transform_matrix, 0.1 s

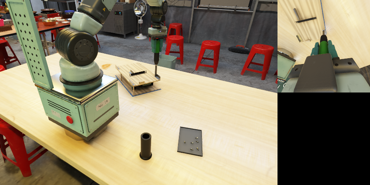R 505 -91 238, -1 0 -100, 84 -54 0, 30. Camera -430 -567 579, 72 46 -51, 54 -84 -1
matrix: 0.537 0.844 -0.005 0.505 0.844 -0.537 0.000 -0.091 -0.003 -0.004 -1.000 0.238; gripper: 0.030

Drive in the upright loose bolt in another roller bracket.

matrix: 0.537 0.843 0.000 0.504 0.843 -0.537 -0.002 -0.091 -0.002 0.001 -1.000 0.235; gripper: 0.000
